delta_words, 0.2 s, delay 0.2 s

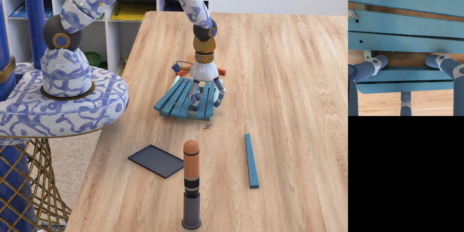R 95 871 1679, 0 100 0, 63 0 78, 67, tips 0 -41 147, 37 21 147, -36 21 147. Base. Camera 903, 0 48 88, 100 0 0

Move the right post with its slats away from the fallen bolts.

R close 22t500520500i489494500m500500500 B500500500
